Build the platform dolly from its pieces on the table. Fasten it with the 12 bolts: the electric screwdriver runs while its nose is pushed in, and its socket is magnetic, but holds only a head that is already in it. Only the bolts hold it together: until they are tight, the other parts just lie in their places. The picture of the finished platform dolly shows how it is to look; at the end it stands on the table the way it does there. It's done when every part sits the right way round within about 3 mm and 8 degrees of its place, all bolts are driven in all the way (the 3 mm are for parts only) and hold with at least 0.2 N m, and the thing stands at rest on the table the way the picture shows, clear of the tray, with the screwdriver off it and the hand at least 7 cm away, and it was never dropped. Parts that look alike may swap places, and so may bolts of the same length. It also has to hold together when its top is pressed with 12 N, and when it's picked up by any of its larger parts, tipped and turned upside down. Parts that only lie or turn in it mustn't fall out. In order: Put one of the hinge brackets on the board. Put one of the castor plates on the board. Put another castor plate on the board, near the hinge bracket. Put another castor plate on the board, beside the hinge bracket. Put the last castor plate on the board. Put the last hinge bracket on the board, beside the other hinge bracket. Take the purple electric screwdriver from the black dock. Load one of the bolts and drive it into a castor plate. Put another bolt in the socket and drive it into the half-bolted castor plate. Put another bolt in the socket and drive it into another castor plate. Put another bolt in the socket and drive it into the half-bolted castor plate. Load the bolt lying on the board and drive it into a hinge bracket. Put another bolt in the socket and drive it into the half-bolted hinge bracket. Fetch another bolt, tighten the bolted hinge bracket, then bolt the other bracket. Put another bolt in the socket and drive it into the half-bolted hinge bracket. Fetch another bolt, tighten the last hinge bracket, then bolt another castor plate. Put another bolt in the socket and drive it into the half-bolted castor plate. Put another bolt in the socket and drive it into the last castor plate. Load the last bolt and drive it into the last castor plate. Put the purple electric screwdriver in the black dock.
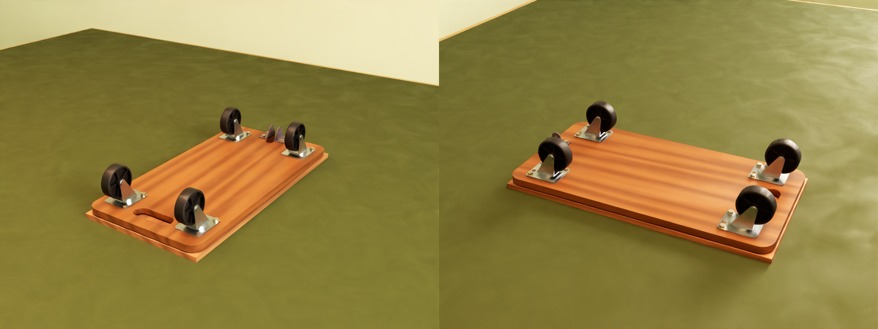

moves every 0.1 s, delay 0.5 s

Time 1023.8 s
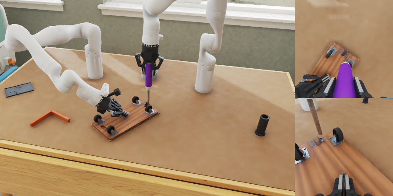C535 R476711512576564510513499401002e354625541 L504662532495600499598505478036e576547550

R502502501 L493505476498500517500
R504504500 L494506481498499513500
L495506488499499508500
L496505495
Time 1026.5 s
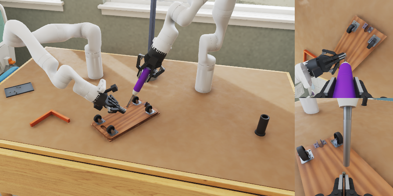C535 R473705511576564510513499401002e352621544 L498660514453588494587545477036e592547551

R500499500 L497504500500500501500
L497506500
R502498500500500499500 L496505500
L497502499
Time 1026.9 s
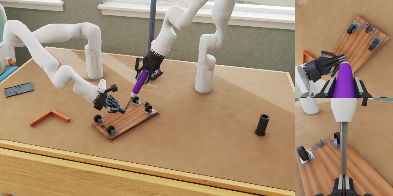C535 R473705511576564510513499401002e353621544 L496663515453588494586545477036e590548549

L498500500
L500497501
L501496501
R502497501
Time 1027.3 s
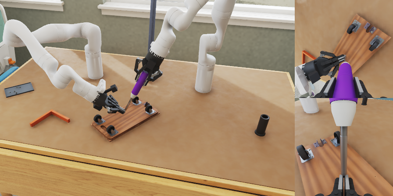C535 R472706511576565510513499401002e353621544 L495665515452588493586545477036e589548547

hold
L499499500
hold
hold
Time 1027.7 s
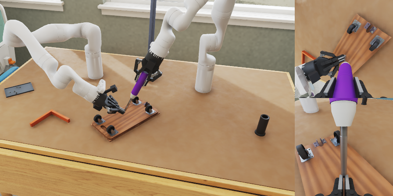C535 R472706511576564509513499401002e352621544 L495665515453588494587545477036e589548547

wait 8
R501500500500500500514
R501500500500500500506
L499499500
hold
L501499500
L501498500
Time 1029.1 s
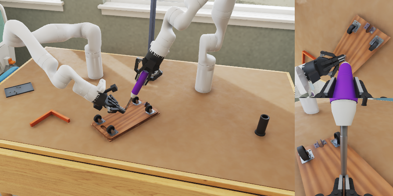C535 R472705511576564510513499401002e352621544 L496664515453588494587545477036e590548548

hold
R498499500 L501498499
R495497499 L501497500
R489491499 L503494502500500499500
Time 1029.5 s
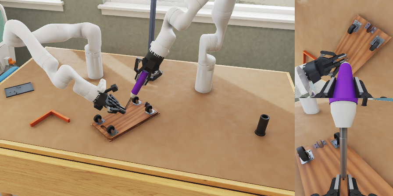C535 R473705511576564510513499401012e353621544 L495664515452588494586545477036e590548548

R484486500499499500503 L504491506500500497500
R478480503497498501503 L504489514501500493500
R473476506496497503503 L503488522501500488500
R470472509496496504494 L503487528501500485500
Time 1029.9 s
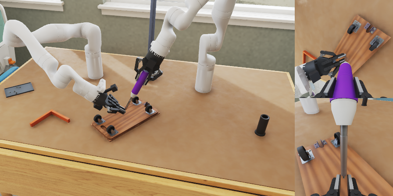C535 R472705511576564510513499401012e352621544 L496664515452588494586545477036e590548548

R469472512495496504500 L503488531502500483500
R468472513495495504500 L503490531502500482500
R465471513494494505500 L502494530502500483500
R463471514494493506500 L502502525502500486500
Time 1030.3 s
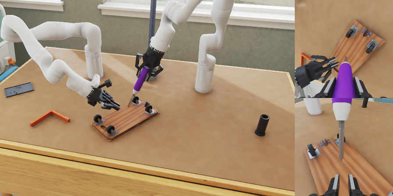C535 R464698512575565509515497401015e348618550 L497660519459591495589539478036e589546553

R460474516494493506500 L501511517501501490500
R459477517494492506500 L501519509501501495500
R457479518493492506500e491486537 L500521504
R456481518493492507500 L500519501
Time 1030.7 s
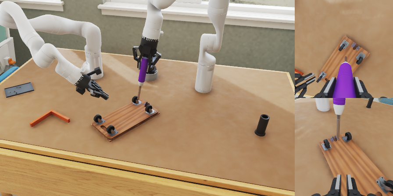C535 R451686517570570508521490403010e343606563 L498655532483598497596516478036e581545557

R454484519494491507500 L500513501500500500500
R454486519494490507500 L500507500
R453490518494491507500 L500502500
R453492518494491507500
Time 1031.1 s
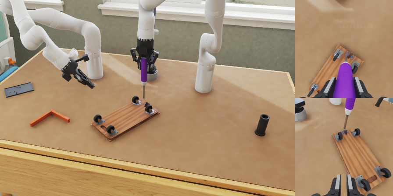C535 R434675524563577507532483407010e340596579 L499661538495600499597505478036e573547551

R452494518495490507500
R452495518495490508500 L500499500
R452498518495490508500e495504527
R452502519495490508500
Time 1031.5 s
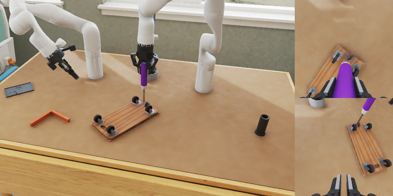C535 R414668532554584506545477414010e337591595 L499666539495600499597505478036e570549548

R452506519495490508500
R452508519496489508500
R451510519496489508500
R452512519496490508500
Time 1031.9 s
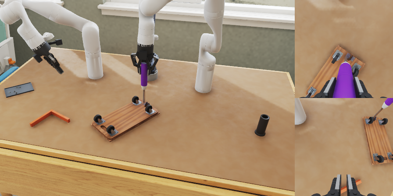C535 R394665540544590505559475423010e335590609 L499666539495600499597505478036e570549548

R453515518496490508500
R454518518497490508500
R455520517497490507500e493519519
R456523517498490507500
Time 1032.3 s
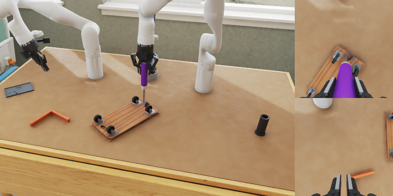C535 R374668548533594504573477435010e333593621 L499666539495600499597505478036e570549548

R457525516498491508500
R459527515498491508500
R460530515498491507500
R462533515498492507500e494526518
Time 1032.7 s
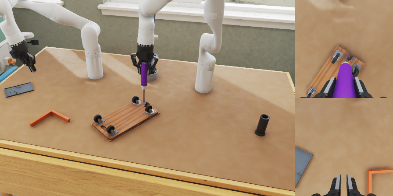C535 R354674556522597503583482448010e330598632 L499666539495600499597505478036e570549548

R463535515498492507500
R466535514499492507500
R471535512499493506500
R477534509499495505500
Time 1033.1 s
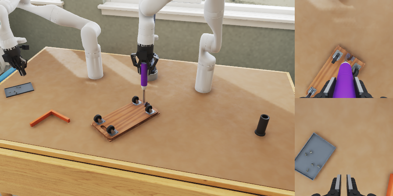C535 R334686564512599502592490462010e327609642 L499666539495600499597505478036e570549548

R485532505499497503500e496523507
R492525502500498502500
R497518501
R500510499
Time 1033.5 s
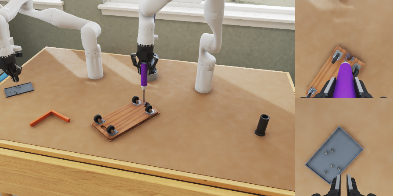C535 R321698570504600501596497471010e326617647 L499666539495600499597505478036e570549548

hold
hold
R500500500
hold
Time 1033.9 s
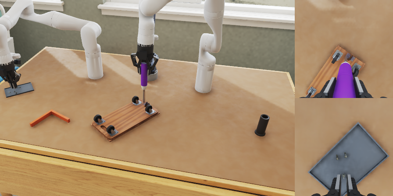C535 R316710572500600501597500475010e325625650 L499666539495600499597505478036e570549548

hold
hold
hold
hold
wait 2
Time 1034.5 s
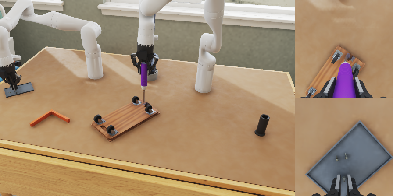C535 R316712572500600501597500475010e324626650 L499666539495600499597505478036e570549548

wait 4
R500502500500499500500 L501500499
R500504500500497500500 L502501498
R500507500
R500507500500498500500 L501501499
R500506500
R500504500 L500501500
R500503500 L500501501
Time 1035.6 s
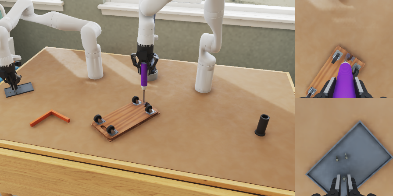C535 R316712572500600501597500476010e324627650 L499666539495600499597505478036e570549548

R500501500500500500490 L500501501
L500501500
hold
hold
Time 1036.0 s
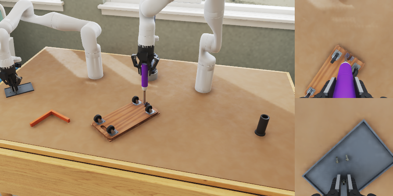C535 R316714572500600501598500479010e324628650 L499667538495600499597505478036e570549548

L501500500
hold
hold
hold
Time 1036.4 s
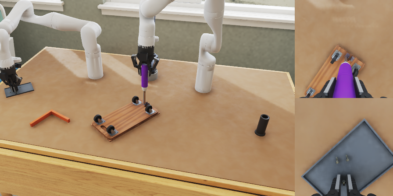C535 R316715572500600501598500479010e324628650 L499668538495600499597505478036e570549547

hold
hold
hold
hold
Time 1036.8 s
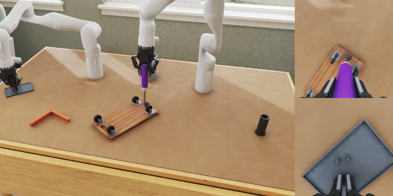C535 R316715572500600501598500479006e324628650 L499668538495600499597505478036e570549547

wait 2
R500501501
R500500502
R499499504500501500500
R498499507500502500500e502503508 L499500500
R498499510500503500500 L499500499
R499501508 L500500500
R499501504500501500515
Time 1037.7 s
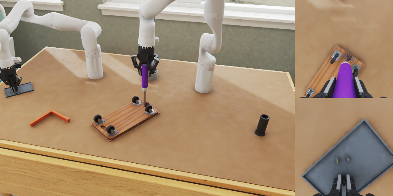C535 R316715572500600501598500479006e324628650 L499668538495600499597505478036e570549547

R500501502500501500506
hold
L500500500
hold
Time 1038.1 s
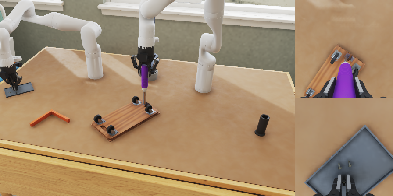C535 R315715575500600501597500476006e325629652 L499669538495600499597505478036e570549547

L500501500
hold
R500499499
R500497499500500500496
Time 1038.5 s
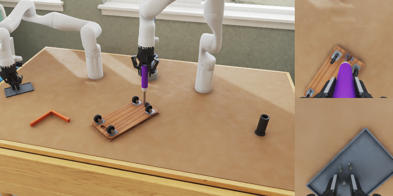C535 R315715576500600500597500475016e325629654 L499669538495600499597505478036e570549547

R499494499500500500497
R499492498
R498494494
R498497491
R498499492
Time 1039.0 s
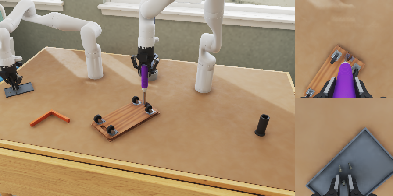C535 R315715576500600501597500475007e325629654 L499669538495600499597505478036e570549547

R498499494
hold
hold
hold
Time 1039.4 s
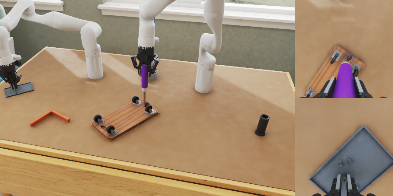C535 R314712574500600501597500475008e325627651 L499669538495600499597505478036e570549547

hold
hold
hold
hold
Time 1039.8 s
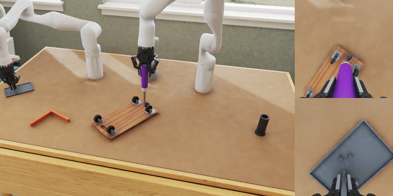C535 R314712572500600501597500475008e324627649 L499669538495600499597505478036e570549547

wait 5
L500502500
L500501500
R500502499 L500499500
R500504498 L500497501
R500506497
R499507498 L500498500
R500506499
R500505500e499506501
L500500500
hold
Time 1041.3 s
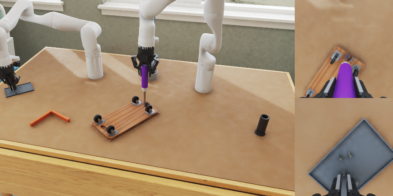C535 R314713572500600501597500475008e324627649 L499669538495600499597505478036e570549547

hold
L499499500
hold
L500500500
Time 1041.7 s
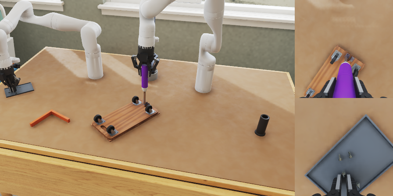C535 R314715571500600501597500475008e323629649 L499669538495600499597505478036e570549547

L500501500
L500501500
hold
L500501500500500500500
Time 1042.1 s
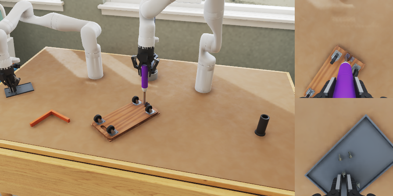C535 R314715571500600501597500475008e323629649 L499669538495600499597505478036e570549547

hold
hold
hold
hold
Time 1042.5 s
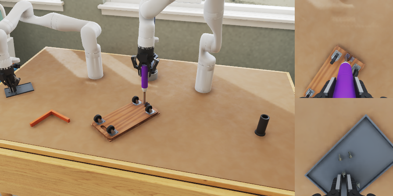C535 R314715571500600501597500475008e323629649 L499669538495600499597504478036e569549547

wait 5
R500501501500499500495
hold
R500501501500500500500
R500502500500501500493
R500501500
hold
hold
hold
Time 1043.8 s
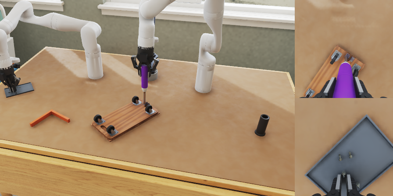C535 R314715571500600500597500476002e323629649 L499669538495600499598504478036e569549547

hold
hold
hold
hold
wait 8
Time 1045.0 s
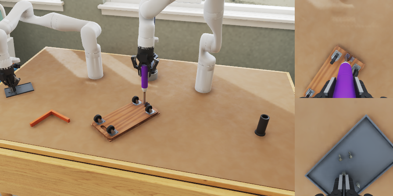C535 R314715571500600501597500475002e323629649 L499669538495600499598504478036e569549547

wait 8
R500499500
R500496500
R501488500
R503479499
R510473496500502498500e502485496
R520472492501504496500
R531475489501507495500
R540479486502508494500
R545483484502509492500e499488481
R547485482502510491500
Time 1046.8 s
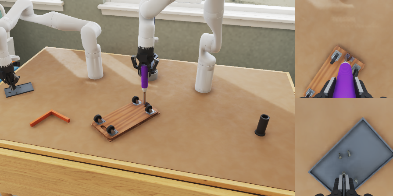C535 R314710571500600500597500475002e324626649 L499669538495600499598504478036e569549547

R548487481502511491500
R549489480503510492500e498491476
R549490482503510492500
R549491482503510492500
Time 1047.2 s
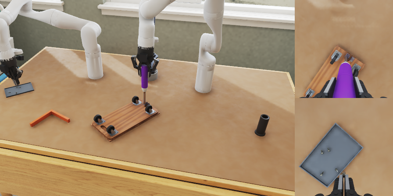C535 R326700567506600501594495466002e325618645 L499669538495600499598504478036e569549547

R549492482503510491500
R549493482504510491500e499496473
R548494481504511492500
R549495481504510492500
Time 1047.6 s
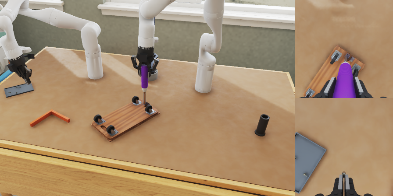C535 R346694559517598503587486452002e325613635 L499669538495600499598504478036e569549547

R550495481504510492500
R549495481504510492500e501500471
R549496482505510492500
R549497482505510491500
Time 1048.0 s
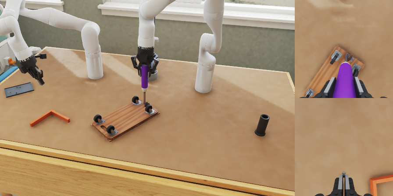C535 R367690551529596504576480439002e325609624 L499669538495600499598504478036e569549547

R549498482505509492500
R548500482505509492500
R549501482506510492500
R549501481506510492500
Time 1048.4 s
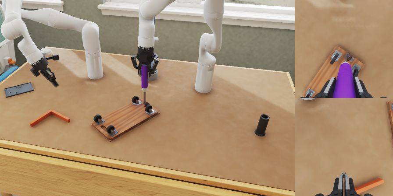C535 R388688543539592506564477427002e326606611 L499669538495600499597504478036e569549547

R550502481506509493500e509509463
R549504481507509493500
R549505481507509492500
R548506481507509492500 L500502500
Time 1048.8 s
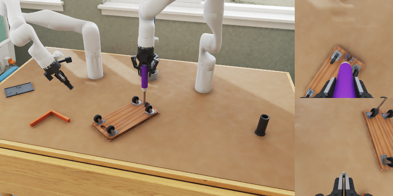C535 R409687536550586507551477417002e328606596 L499669538495600499597504478036e569549547

R548507482507508493500 L500503500
R548508482507508493500 L500505500
R547510481507508493500 L500505500
R546511482507508493500 L500505500
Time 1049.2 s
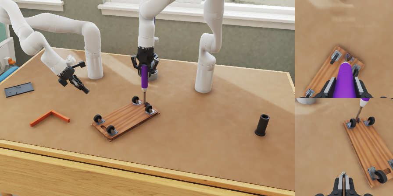C535 R430688528560580509537482409002e332609580 L499669538495600499597504478036e569549547

R541514485506506494500
R534517487505505495500 L500504500
R526521490503504497500
R520525494 L500504500
